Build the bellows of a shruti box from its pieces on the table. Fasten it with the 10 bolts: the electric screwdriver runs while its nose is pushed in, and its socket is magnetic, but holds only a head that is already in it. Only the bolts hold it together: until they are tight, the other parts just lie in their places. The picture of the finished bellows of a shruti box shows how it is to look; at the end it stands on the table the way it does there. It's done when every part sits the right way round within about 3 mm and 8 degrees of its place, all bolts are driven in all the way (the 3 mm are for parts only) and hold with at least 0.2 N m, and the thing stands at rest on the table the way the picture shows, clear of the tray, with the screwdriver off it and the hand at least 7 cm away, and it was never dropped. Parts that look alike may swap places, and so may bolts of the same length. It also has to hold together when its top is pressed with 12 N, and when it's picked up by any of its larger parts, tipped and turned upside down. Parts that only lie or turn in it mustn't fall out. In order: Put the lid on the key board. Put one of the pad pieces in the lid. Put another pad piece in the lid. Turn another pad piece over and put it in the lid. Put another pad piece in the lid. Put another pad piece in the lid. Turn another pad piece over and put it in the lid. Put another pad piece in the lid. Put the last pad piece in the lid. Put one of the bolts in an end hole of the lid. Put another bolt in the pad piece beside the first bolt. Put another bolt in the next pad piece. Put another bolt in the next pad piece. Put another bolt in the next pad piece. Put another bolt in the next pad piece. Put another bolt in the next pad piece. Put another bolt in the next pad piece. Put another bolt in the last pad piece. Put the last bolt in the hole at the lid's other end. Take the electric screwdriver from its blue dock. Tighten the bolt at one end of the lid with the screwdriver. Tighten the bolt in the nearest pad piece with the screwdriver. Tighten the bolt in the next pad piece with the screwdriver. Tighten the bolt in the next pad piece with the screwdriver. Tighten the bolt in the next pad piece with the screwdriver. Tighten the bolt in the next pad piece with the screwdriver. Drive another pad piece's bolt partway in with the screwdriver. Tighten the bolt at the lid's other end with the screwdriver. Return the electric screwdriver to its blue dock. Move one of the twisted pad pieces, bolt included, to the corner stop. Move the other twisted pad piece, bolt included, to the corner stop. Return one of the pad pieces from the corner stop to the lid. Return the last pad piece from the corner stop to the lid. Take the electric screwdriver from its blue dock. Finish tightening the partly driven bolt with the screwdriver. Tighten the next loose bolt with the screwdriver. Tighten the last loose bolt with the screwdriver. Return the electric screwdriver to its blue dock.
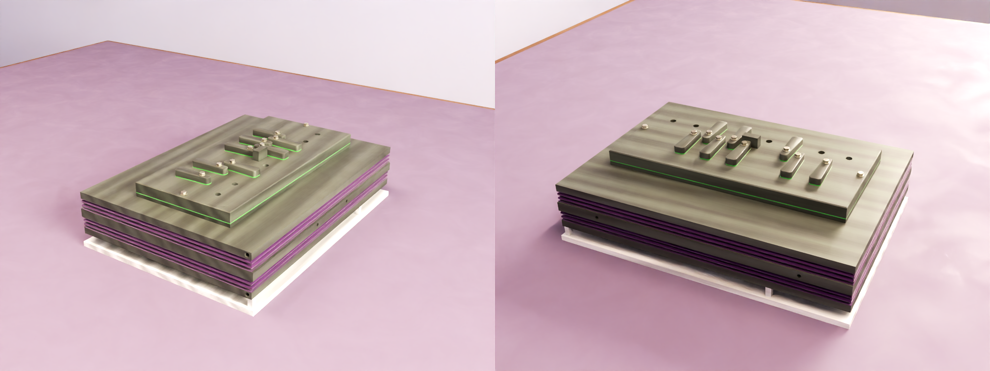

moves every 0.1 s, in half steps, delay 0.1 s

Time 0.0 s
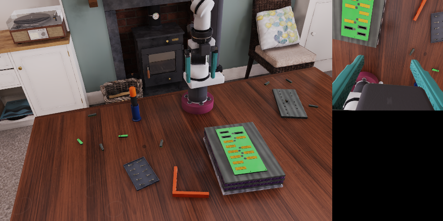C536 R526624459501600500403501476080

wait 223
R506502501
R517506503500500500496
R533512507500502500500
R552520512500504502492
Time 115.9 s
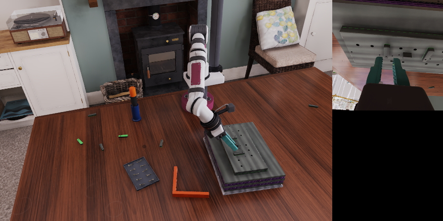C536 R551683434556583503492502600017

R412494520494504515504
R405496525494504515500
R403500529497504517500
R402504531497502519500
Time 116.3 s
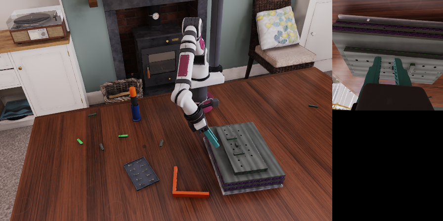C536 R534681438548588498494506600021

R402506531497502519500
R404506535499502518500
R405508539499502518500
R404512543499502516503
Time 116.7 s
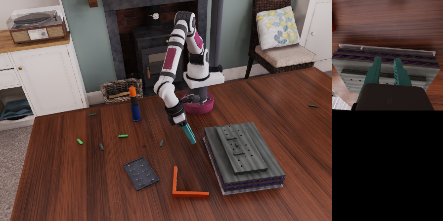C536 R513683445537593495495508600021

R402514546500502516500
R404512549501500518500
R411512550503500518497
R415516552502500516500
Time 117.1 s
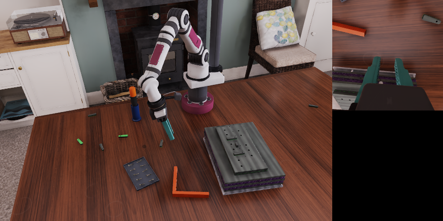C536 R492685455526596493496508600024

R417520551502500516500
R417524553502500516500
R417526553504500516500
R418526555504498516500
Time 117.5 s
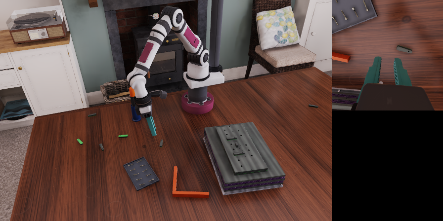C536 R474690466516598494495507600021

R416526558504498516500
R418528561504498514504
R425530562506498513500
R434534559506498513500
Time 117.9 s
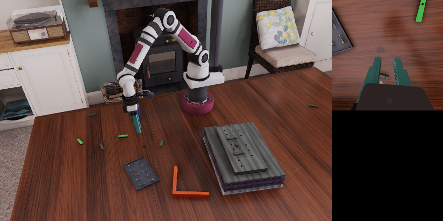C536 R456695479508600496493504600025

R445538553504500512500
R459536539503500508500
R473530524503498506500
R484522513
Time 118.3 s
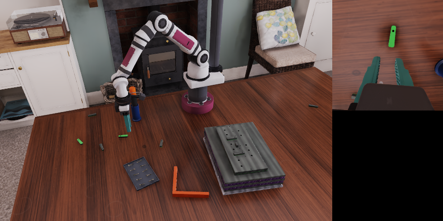C536 R446703489502600499492501600025

R493514505500500502503
hold
R498502500500500502497
hold
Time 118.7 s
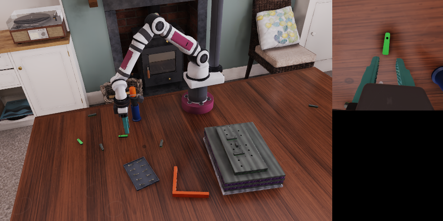C536 R444706490500600499492501600026

hold
hold
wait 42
R500502500
R500506498
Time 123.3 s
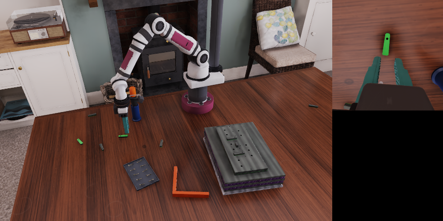C536 R444706490500600499492501600023

R498512498500502500500
R497518496
R497520496500502500500
R497520496500502500500
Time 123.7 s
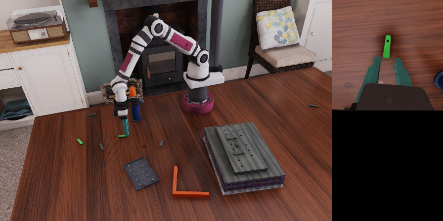C536 R444709489500600499493501600023

R497518496500502500500
R500516498
R500512498
R498508498
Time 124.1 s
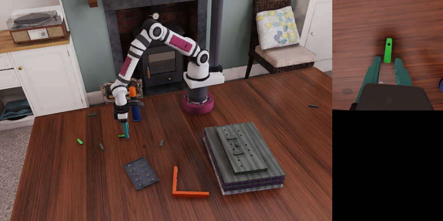C536 R443713489500600500494500600023

hold
hold
R500500500500500500497
hold
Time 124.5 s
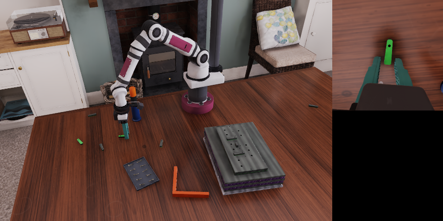C536 R443713489500600499494501600020

R500500500500500500497
hold
R500500500500500500497
hold
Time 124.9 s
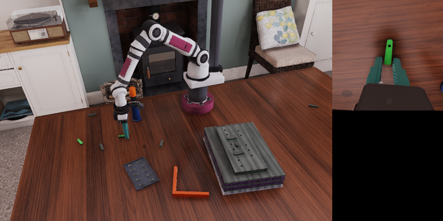C536 R443713489500600500494501600014

R500500500500500500497
hold
R500500500500500500497
hold
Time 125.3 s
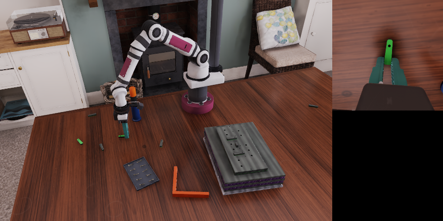C536 R443713489500600500494500600011

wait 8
R500498500
R502494500
R503486495
R506478489500500498500
R513470478499502494500
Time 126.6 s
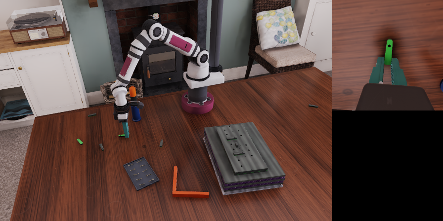C536 R444711488500600499494501600011

R523464466498506490500
R533464452498506488500
R545468436498508484500
R553472427499508480500
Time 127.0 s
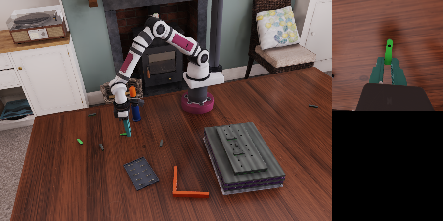C536 R451703477509600498499502600011

R563472425497508478500
R569474424497508478500
R567478421496506476500
R567482421496506476500
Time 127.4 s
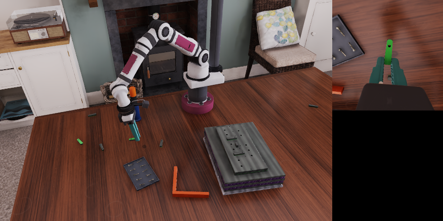C536 R463698463522597497504502600011

R571482424496504474500
R575484426496504474500
R574492428496504474500
R574498430496502472500
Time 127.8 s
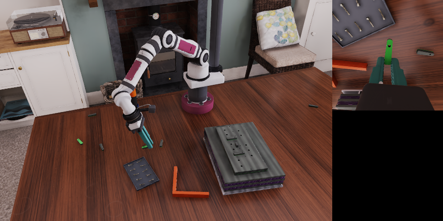C536 R479694447539592495508503600011

R576500429496502472500
R578502431496500472500
R579504437498500472500
R576508444498500474500
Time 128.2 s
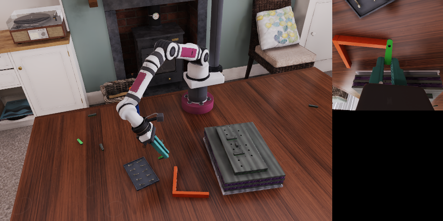C536 R496694432556583494508502600011

R566512453499498478500
R551518464499498482500
R534522472498500488500
R520522483497500492500
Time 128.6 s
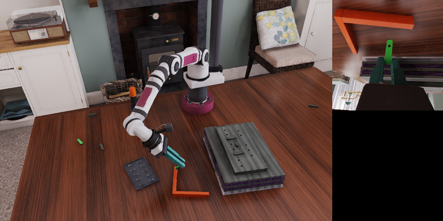C536 R509697423568574495507500600011

R507518491
R501512496500502498500
R500508498
hold
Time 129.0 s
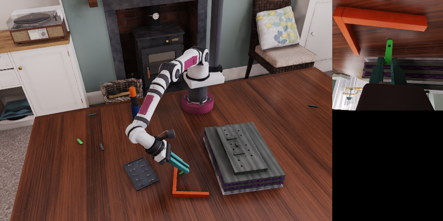C536 R511700421570572495507500600011

hold
hold
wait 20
R500504500
R498512500
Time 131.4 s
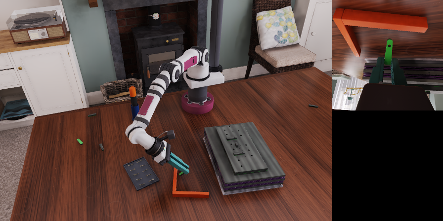C536 R511700421569572494508501600011

R498520498
R496524499
R492518499500500502500
R488510498499500504500
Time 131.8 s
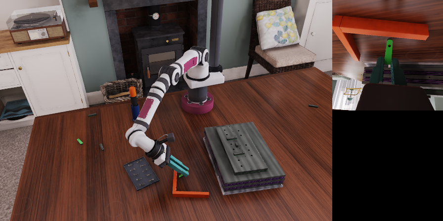C536 R510705421569572495507500600011

R484500499499502508500
R480492499500502512500
R476490502501500518500
R474492502504500524500
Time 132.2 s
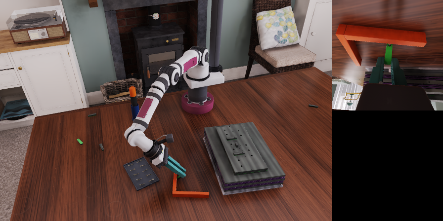C536 R506704421564576494508501600012

R472496502505500530500
R472498502503500534500
R476502502503500534500
R478504501504500536500
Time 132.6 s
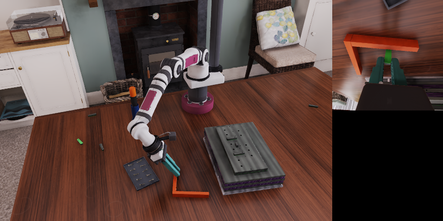C536 R500704421546589496508501600012

R480506503504498536500
R480508503504498536500
R480512501503500534500
R482514499503500532500
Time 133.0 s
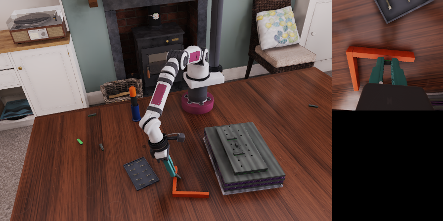C536 R496705422521598498507500600012

R484514500502500528500
R488512500501500522500
R492508499500500514500
R496504499501500508500
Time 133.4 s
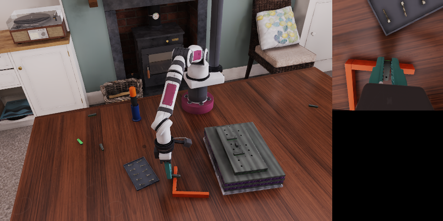C536 R492708422503600499507501600011

R498502500501500504500
hold
hold
hold
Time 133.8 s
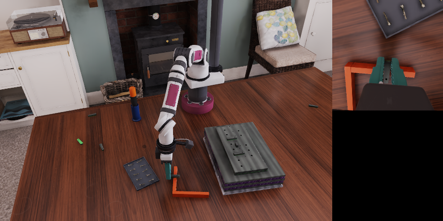C536 R492708422500600499507501600011

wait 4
R500496500
R500490500
R506482499
R514472500
R528460500500498500500
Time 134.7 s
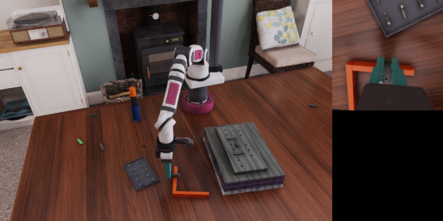C536 R493705422500600499507501600011

R545448501500496500500
R559444503502494500500
R574446507502494500500
R582450507500494500500
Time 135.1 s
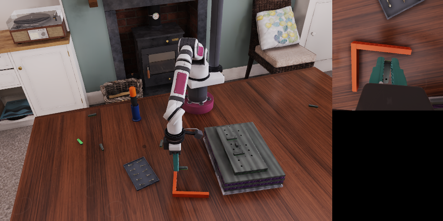C536 R506693422500600499503501600011

R582454509500492500500
R587462513502492498500
R594468518502492498500
R595476524502492498500
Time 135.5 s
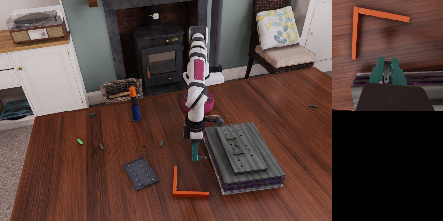C536 R522685425500600499499501600011

R594484530502492498500
R592494534502492498500
R589502537502492500500
R580512536502492500500
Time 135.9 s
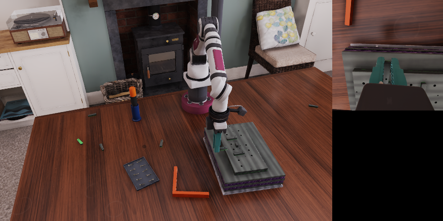C536 R542682431500600499492501600011

R568522532502494498500
R550526525502496498500
R531524517502496498500
R514518510
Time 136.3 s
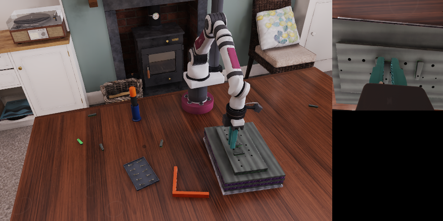C536 R555687438500600500488500599011

R503514504
hold
hold
hold
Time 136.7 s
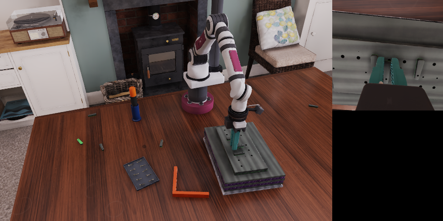C536 R556689438500600500487500599011

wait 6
R500502500
hold
R498504502500502500500
R496508503
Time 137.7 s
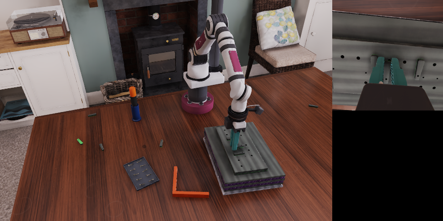C536 R555690439500600500488500599011

R496512501500502500500
R498512500
R498510500498502500500
R498506500
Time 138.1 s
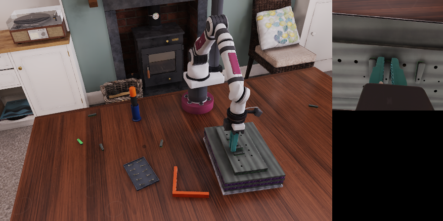C536 R555692439500600500489500599011

R498504502500500500500
hold
R500504502
hold
hold
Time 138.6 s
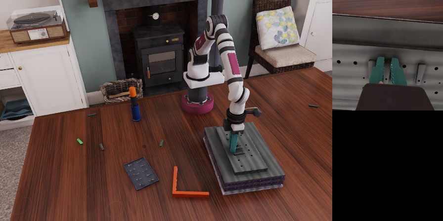C536 R555692439500600499489501599011

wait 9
R500502502
R500500502
R500498502
R500500500
R500504500
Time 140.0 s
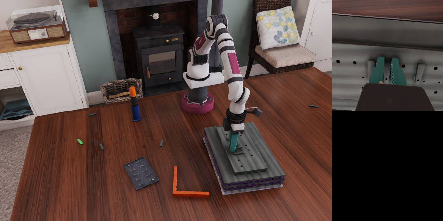C536 R555692439500600499489501599011

R500506500
hold
R500506502
hold
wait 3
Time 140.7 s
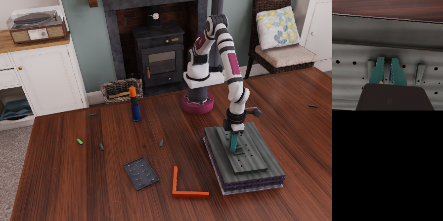C536 R555693439500600499489501599011

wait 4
R500504502502500500506
R498504500
R498502498500500500500
hold
R500498500
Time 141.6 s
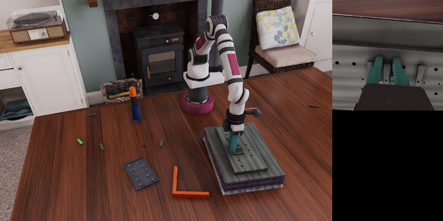C536 R555693439500600500489500599017

R500492500
R500486502
R502478500
R502472500
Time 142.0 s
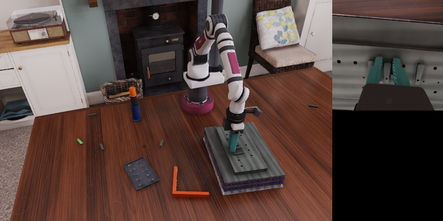C536 R555691439500600499489501599017

R502474500
R502482500
R500490500
hold
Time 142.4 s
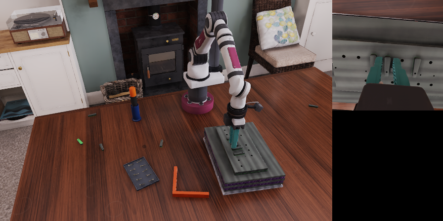C536 R555686439500600499489501599017

R500500500
hold
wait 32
R494496501500498500500
R486492504500494500500
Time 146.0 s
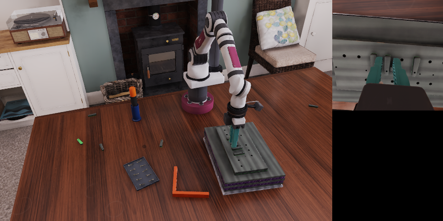C536 R555685439500600500489501599017

R471488509500486500500
R455484511500478500504
R436482518500468502500
R421482526502460502500
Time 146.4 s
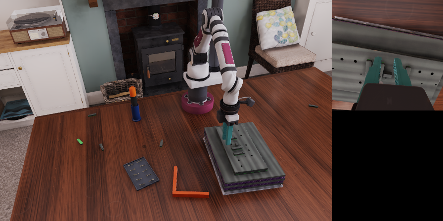C536 R545682442501600499473501596021

R412488530502456502500
R406498531502454502500
R404508533500452502500
R407514539500452502500
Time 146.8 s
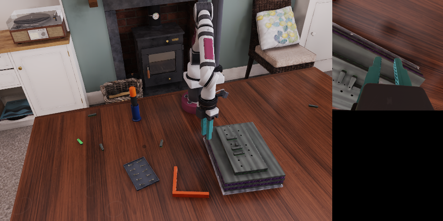C536 R523682449501600499438502579021

R411522542502454502500
R416530543502454502500
R420536543503454504500
R420540543501454504504
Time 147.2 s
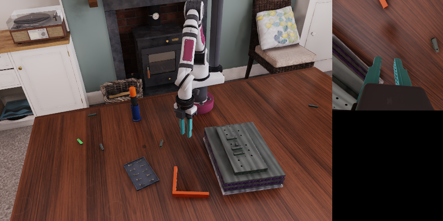C536 R507687457501600500417501556021

R422546543500456502500
R423550540500458502500
R433552539500462502500
R443550537501466504500
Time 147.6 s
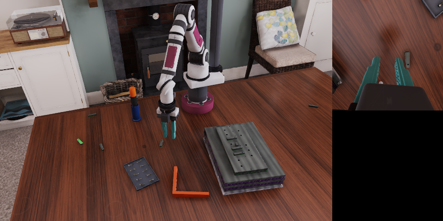C536 R490699467502600500403502525025

R456544531501474504500
R471534523500484502500
R484524513500492502503
R493514505500496502500
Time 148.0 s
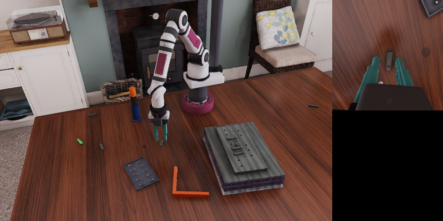C536 R484706471501600500401501514028

hold
R500500500500500502497
hold
R500500500
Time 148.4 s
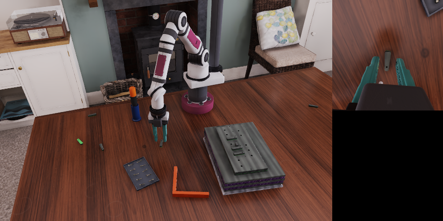C536 R484706471500600500401500514025

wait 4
R500500500500500500503
hold
hold
R500500500500500500497
